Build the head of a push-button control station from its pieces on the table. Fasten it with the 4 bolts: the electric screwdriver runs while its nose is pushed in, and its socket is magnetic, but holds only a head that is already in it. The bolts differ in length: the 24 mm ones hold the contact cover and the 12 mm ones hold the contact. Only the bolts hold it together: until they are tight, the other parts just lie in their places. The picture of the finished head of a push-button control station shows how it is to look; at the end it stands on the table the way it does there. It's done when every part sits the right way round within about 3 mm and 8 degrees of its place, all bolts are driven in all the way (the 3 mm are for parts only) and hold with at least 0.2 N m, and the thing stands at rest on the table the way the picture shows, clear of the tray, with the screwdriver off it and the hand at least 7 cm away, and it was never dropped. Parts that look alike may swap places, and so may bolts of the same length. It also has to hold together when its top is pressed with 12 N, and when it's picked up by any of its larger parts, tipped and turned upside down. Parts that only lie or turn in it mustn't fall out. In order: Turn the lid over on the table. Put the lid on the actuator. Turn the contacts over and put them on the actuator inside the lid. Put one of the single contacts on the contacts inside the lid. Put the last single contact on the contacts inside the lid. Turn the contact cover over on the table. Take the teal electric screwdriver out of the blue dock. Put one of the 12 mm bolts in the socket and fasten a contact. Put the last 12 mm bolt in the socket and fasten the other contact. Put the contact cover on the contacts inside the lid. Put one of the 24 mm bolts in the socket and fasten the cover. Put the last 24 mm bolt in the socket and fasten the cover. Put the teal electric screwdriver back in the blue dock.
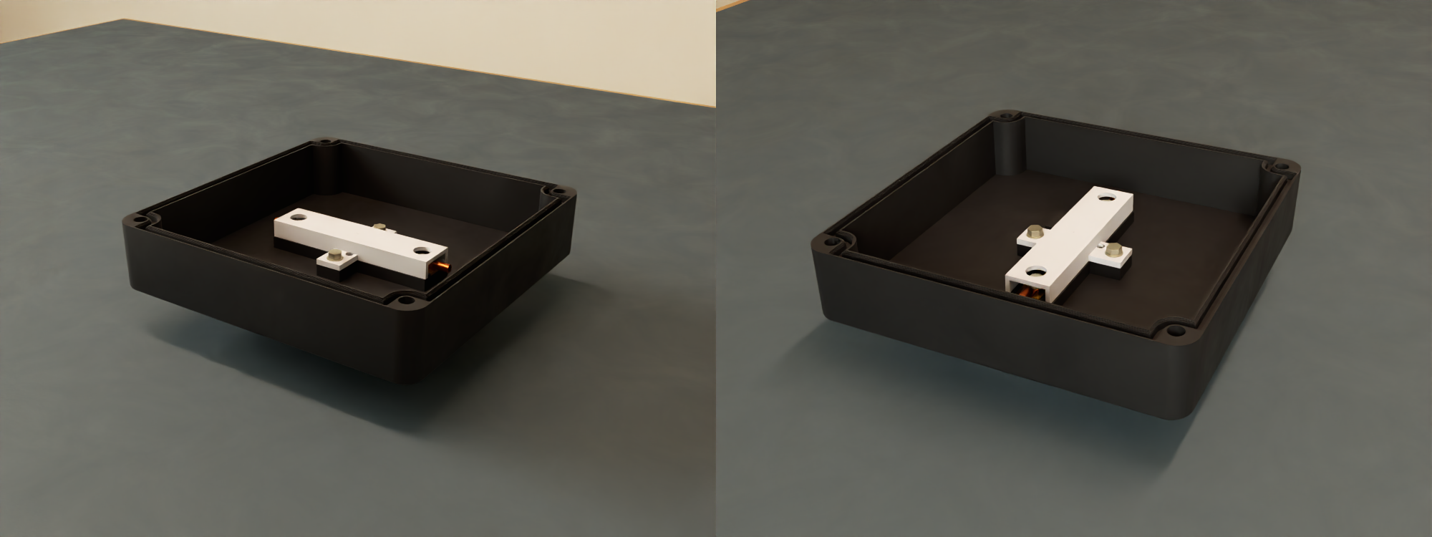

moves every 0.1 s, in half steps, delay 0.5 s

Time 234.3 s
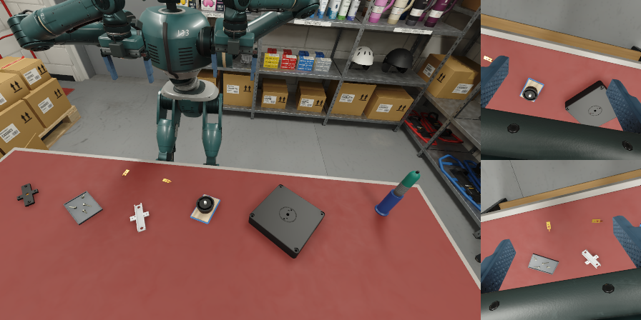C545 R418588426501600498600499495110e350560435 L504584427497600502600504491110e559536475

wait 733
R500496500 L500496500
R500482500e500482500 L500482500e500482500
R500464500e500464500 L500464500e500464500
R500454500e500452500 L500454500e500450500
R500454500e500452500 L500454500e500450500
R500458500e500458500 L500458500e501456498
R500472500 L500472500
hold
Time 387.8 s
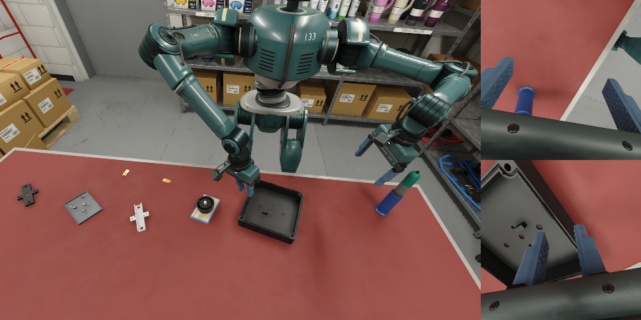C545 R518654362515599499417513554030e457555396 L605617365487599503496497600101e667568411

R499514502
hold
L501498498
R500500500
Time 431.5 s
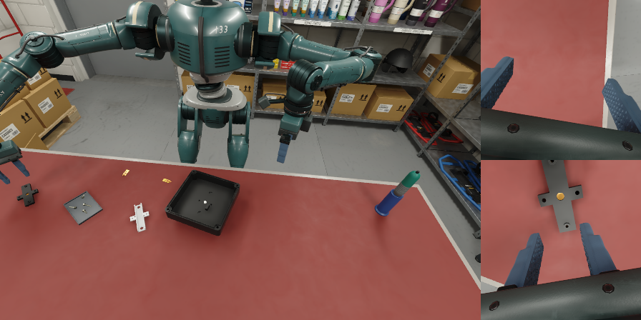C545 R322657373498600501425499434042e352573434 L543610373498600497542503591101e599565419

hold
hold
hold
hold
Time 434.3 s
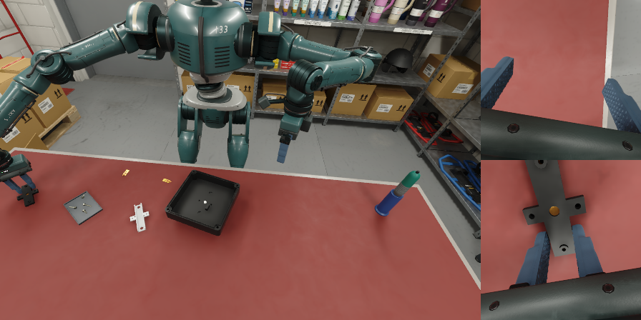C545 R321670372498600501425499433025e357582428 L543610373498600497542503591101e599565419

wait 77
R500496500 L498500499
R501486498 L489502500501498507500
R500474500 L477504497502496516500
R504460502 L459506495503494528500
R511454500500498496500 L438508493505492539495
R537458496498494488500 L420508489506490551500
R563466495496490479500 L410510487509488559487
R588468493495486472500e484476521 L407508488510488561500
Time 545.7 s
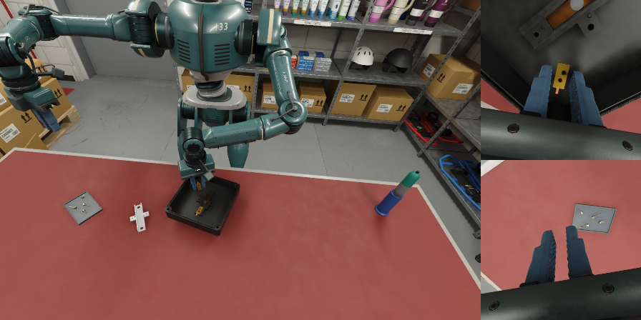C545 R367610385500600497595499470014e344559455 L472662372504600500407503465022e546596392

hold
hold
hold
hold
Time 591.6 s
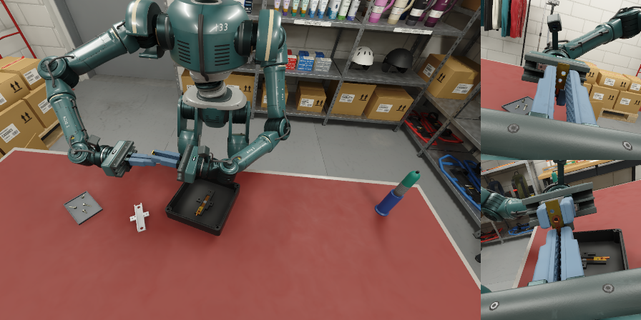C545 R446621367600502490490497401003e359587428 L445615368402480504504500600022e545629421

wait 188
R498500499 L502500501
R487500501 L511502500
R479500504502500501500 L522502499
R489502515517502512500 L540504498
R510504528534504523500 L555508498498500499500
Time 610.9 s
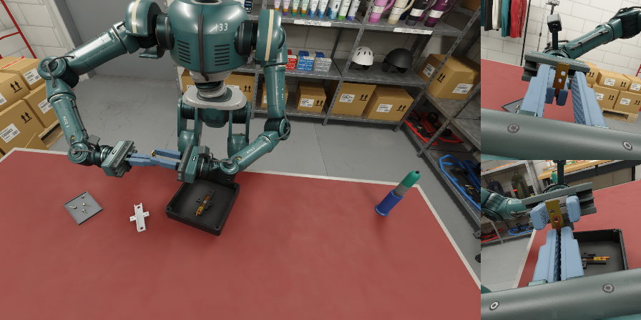C545 R446621367600502490490498401003e359587428 L445615368402480504504500600026e545629421

R528506536548508534500 L565508500497500492500
R541508542557512540500 L570506500496500485500
R545512537558516543500e500412476 L581500500493500471500
R543514527556520542500 L591498500488500458500
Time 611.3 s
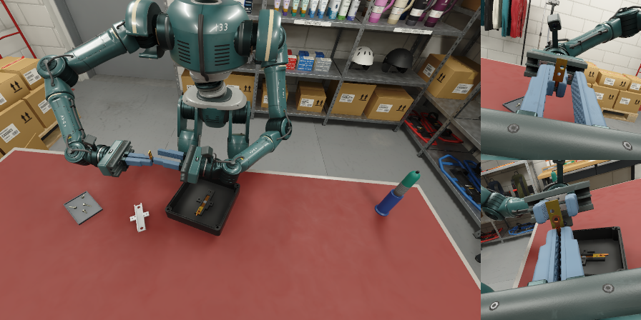C545 R444622368599505490490502401003e357585430 L449616368402480504504500600026e548629422

R542516518555524544500 L600496500486502452500
R542516514553528543500 L604496502487502451500
R538518508551534544500 L603496503487504451500
R535520504547536542500 L601496504487504451500
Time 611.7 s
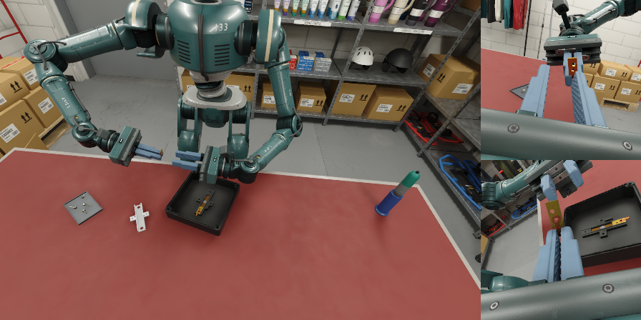C545 R451623376593535490477534409003e354571430 L464617368400492504504503600026e562625423

R528520501538534538500 L588496503488504458500
R522516501530530532500e604428462 L575496504492504464500
R519514497525528528500e583454475 L566496503492504468500
R522514494523532527500e583466479 L566496503492504468500
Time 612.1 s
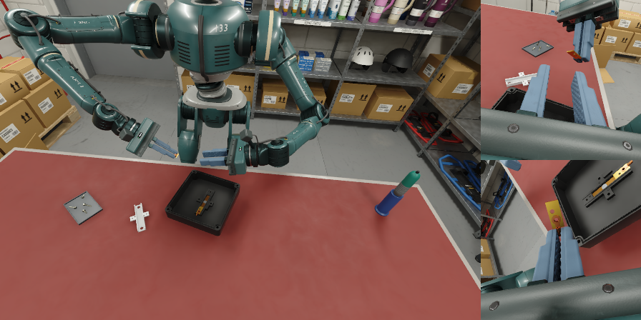C545 R461626379576565492447553434003e367547416 L485616368404528504507511599026e582610422

R523518492522534529500e593470482 L572500501493506466500
R524516489523536532500e602472486 L579496499492506464500
R525520483523544536500e617482487 L589496501490506458500
R528526475524550541500e625496489 L601494503490508452500
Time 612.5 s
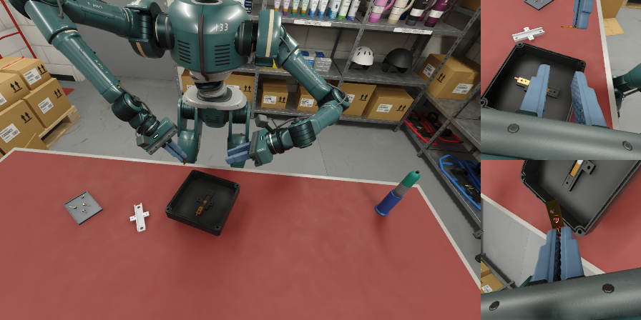C545 R466630378555583495422549461003e390530407 L502616369416554503513515598026e592598423

R528528466518552543500e623516488 L611490505492510448500
R525530463515550541500e606536487 L613488506492510448500
R520534469510540533500e575548487 L612488503492510448500
R515538480506528522500e548552486 L611486500492510448500
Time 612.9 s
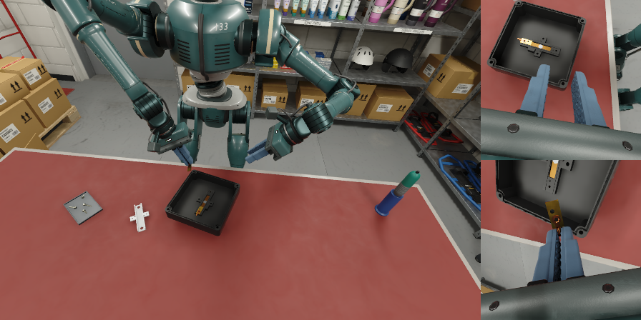C545 R471634375533594497406533490003e411525404 L519616370433574502521516596026e597589425

R507538490502514512500 L600488500494510454500
R502532496e506530487 L589488501494508458500
R498520499 L565492502496506468500
L540494502498504480500
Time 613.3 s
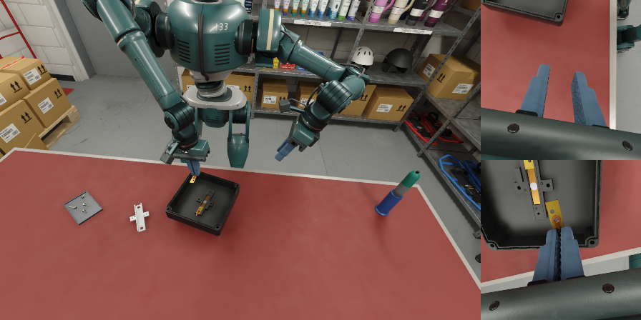C545 R476641368505600502403504526003e433531401 L543613370464593500533512594026e601580427

L519498502
hold
hold
hold
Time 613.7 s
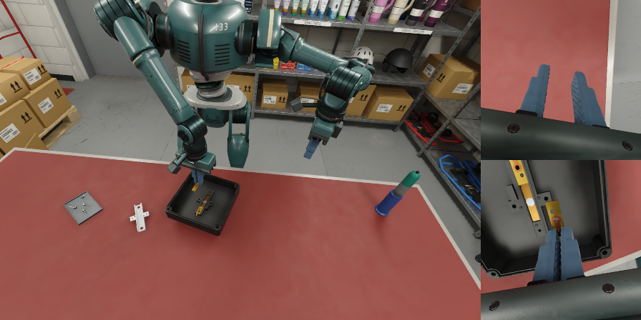C545 R477648367500600503405499532003e435538399 L562611371493600498541505591026e603575429

hold
hold
hold
hold
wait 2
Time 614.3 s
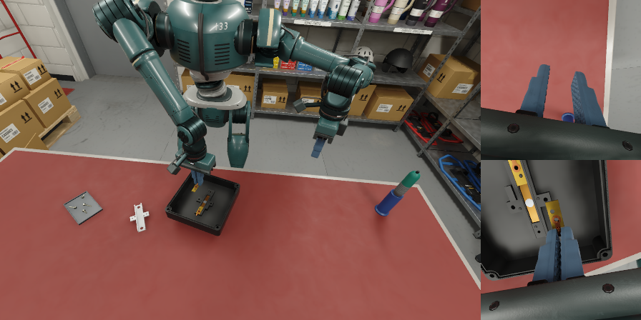C545 R477648366500600503405499532003e435538399 L565610371497600498542504591026e603575429

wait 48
R503500499
R510506502
R519512506e504518495
R530522511503500499500
R539528517e512536492
R542530518e514538493
R537530516e511538494
R523524508
R509518504e500522496
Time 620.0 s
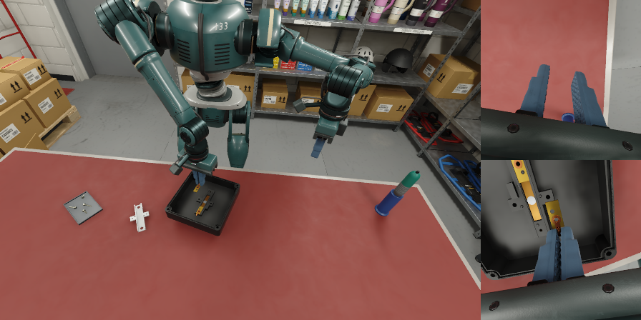C545 R480650367500600503405499532003e436541398 L565610371497600498542504591026e603575429

R502514501
R500512500e489518495
R500510500
Re489512495
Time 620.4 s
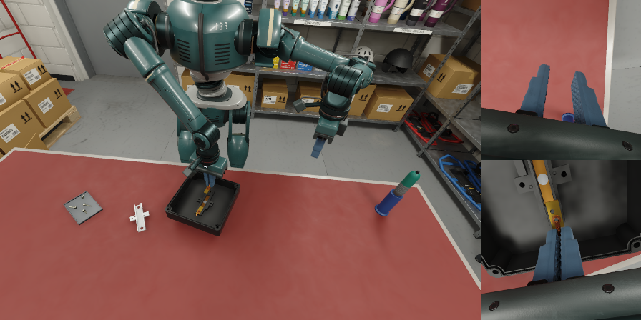C545 R487656371500600504405499532003e439549397 L565610371497600498542504591026e603575429

R500502500
Re489510495 L500500500
Le499504497
R500500500
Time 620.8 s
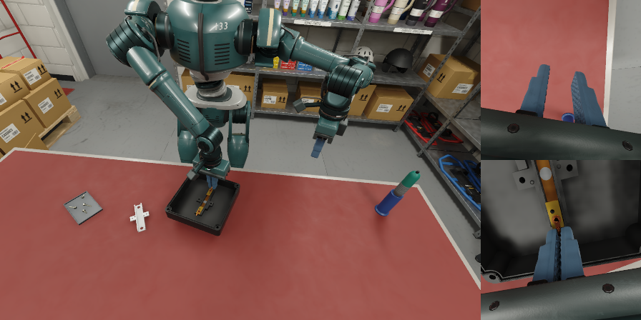C545 R488659371500600504405499532003e438552396 L565611371497600498542504591026e603575429

Re488510497
R497500501
Re488510497
hold
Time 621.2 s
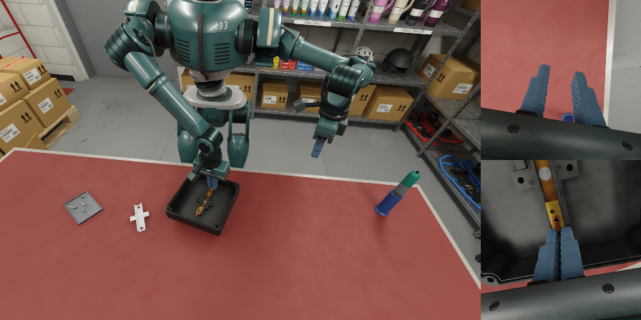C545 R488659371500600504405499532004e436554395 L565610371497600498542504591026e604574429

R500502500e490512498
hold
R500502500 L500500500
hold
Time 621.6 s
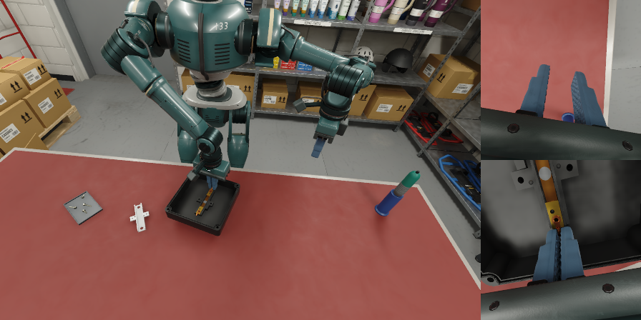C545 R488659371500600504405499532003e434556394 L564610371497600498542504591026e603575429

hold
hold
hold
hold
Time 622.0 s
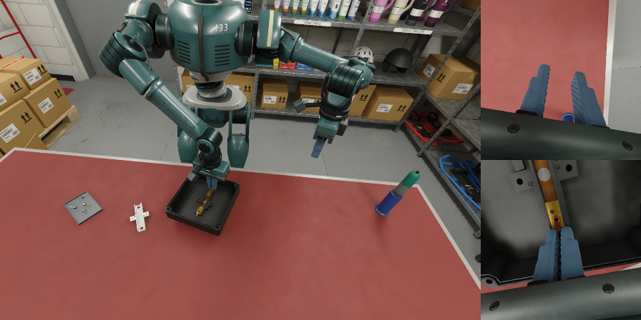C545 R488660371500600504405499532003e432557394 L565610371497600497542504591026e603576429

hold
hold
R500500500500500500515
R500500500500500500511e492508499
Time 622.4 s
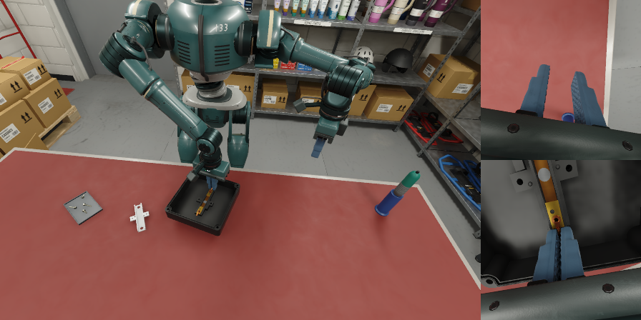C545 R488660371500600504405499532003e432557394 L565610371497600497542504591026e603576429

Le500496500
hold
R501496498e494502499
R502486501
R500472500e481492498
R501456498e475488498
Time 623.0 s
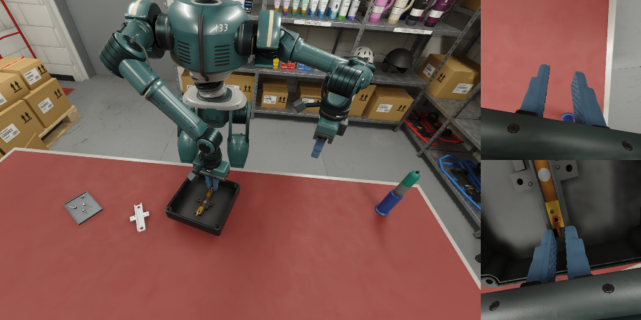C545 R488660371500600504405499532014e432558394 L565610371497600498542504591026e603576429

R499452497
R499456497e480482500
R500466500
R502482501
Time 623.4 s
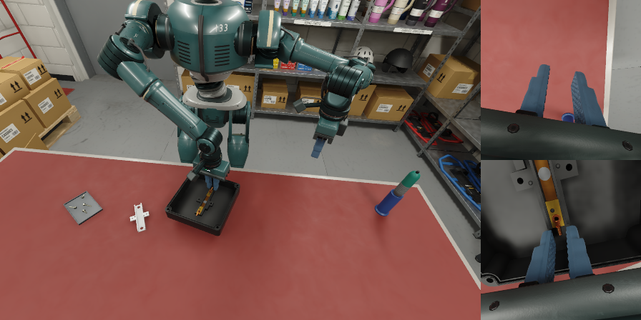C545 R488658371500600504405499532014e430558394 L565610371497600498542504591026e603575429

hold
R500500500
hold
hold
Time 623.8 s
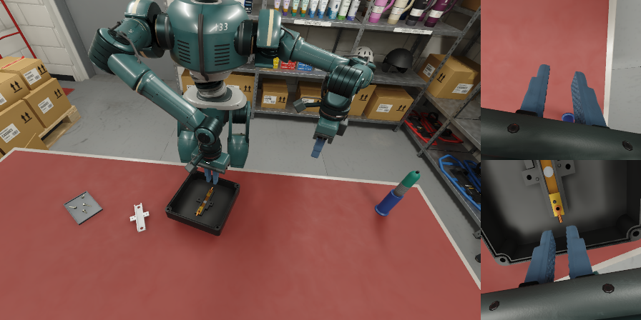C545 R488648371500600504405499532014e426554393 L565610371497600498542504591026e604575429

hold
hold
hold
hold
hold
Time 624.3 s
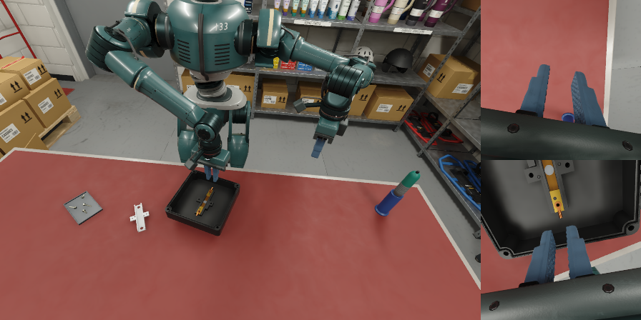C545 R488647371500600504405499532014e426554394 L565610371497600498542504591026e604575429

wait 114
R495498502 L494502498501502498500
R483494504 L486504496501504498500
R463486506 L466510492500508500500
R438476508 L446520489500512500500
R417468510 L426526485500514500500
R405464513 L411530485500518500500e464516447
R400462513 L405530483498520499505
R400462513 L405530483500520500500e452512444
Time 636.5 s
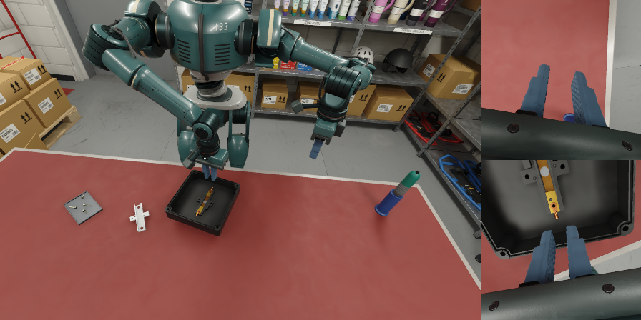C545 R484646371500600504405499532014e422552394 L561611370497600498545503589026e602576427

R399464511 L405532483499520502506e450510445
R399464511 L406532485499520502500
R399464513e403486552 L405534487500520500506
R399460513e401496557 L409530484500518500500
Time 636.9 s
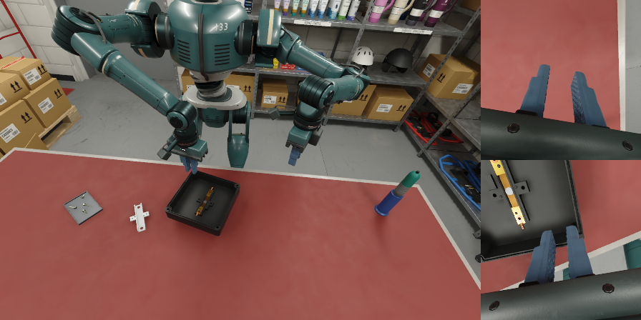C545 R465638374500600503405499532014e404543397 L545617367497600498555503583030e594580416

R399462513e400510564 L409530484500518500500
R398460510499500502500e406514570 L407530484499520502500
R398460510 L405532483497520501500
R400460509 L405534483497520501500
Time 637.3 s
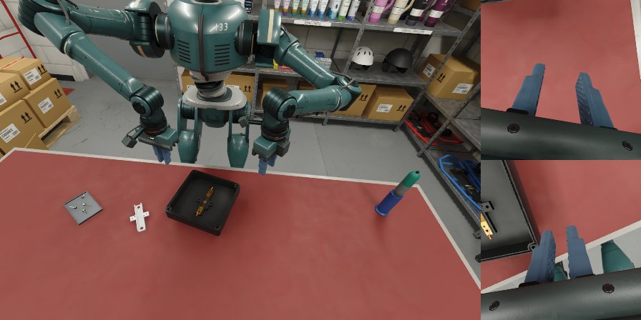C545 R444630376501600504405499532014e385538406 L525624363497600499567503574042e583584404

R400464509e433522578 L405532483500520500500
R398464508 L405532483500520500500
R401464507 L407532484500520500500
R411464509 L408530482499520502500
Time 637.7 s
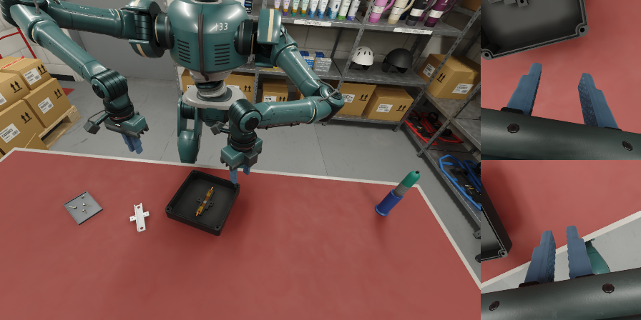C545 R423622378500600503405499532014e365540421 L506631359497600499576503564042e567587396

R431472509 L412528481499518502500
R454482506 L419526486497516501500
R474490504 L434520491497514501500
R490496502 L456514492499510502500
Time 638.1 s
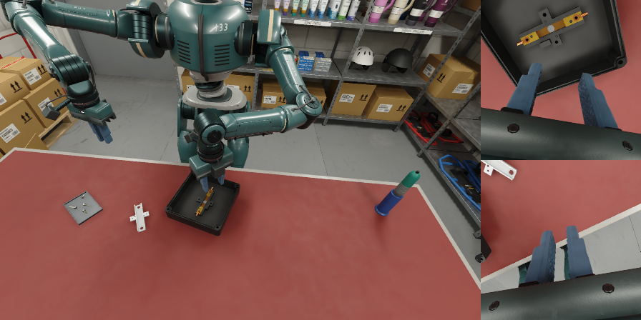C545 R402614380500600503405499532014e352544437 L486638355497600500585503553042e549589390

L476506494
R501500498 L490502498
L498500499
hold
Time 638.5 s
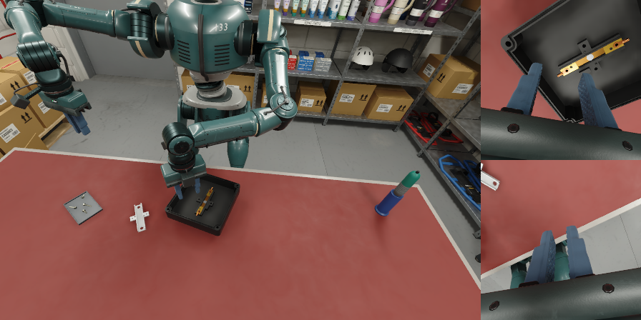C545 R391610382500600503405499532014e348546445 L469643352496600500591503542042e533589388

hold
hold
hold
hold
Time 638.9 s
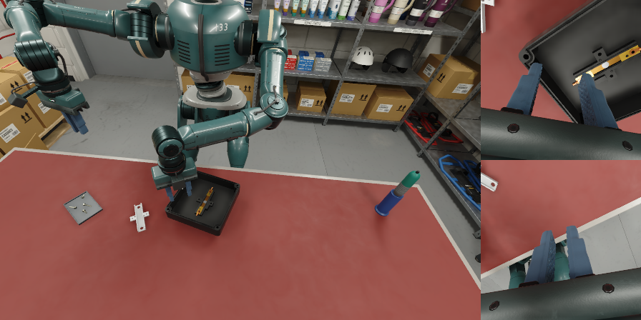C545 R391610381500600503405499532014e348546445 L466644351496600500592504540042e529589388

R500500500498500499500 B500498500
B500492500
B500485500
B500479500
B500474500
B500470501
B499466501
B499464500
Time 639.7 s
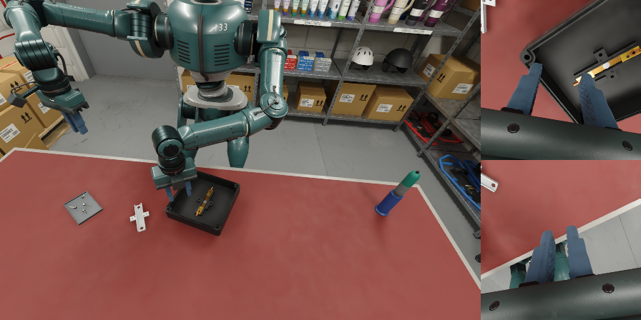C545 R389610382500600503405499532014e345547445 L465644351496600500591504540042e526589388

B499464500
B500465500
B500467501
B500469500
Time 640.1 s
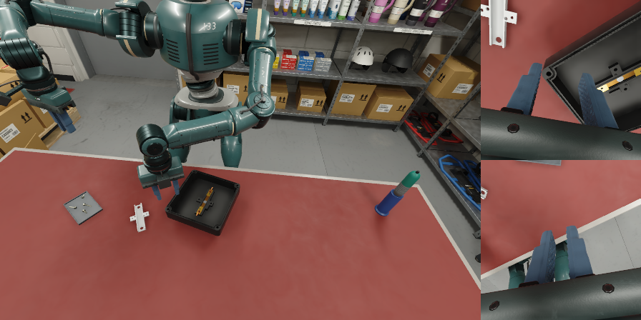C545 R378610382500600502405499532014e333547446 L454644352496600500591504540042e514589390

B500474500
B500479500
B500485500
B500492500
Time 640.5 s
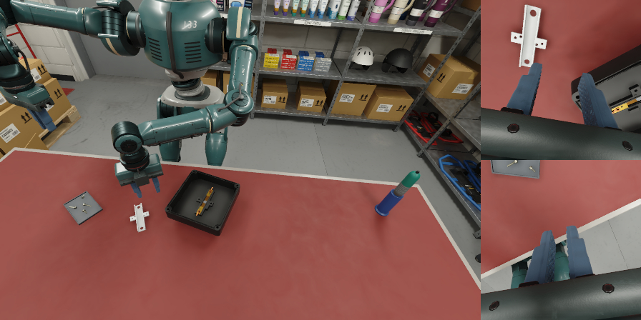C545 R363610384500600503405499532014e319547447 L438644354496600500591504540042e500589391

hold
hold
hold
hold
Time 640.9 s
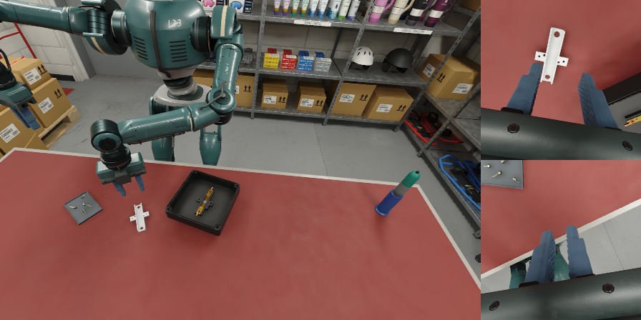C545 R352610385500600503405499532014e309547448 L428644355496600500591504540042e490589392

hold
hold
hold
hold
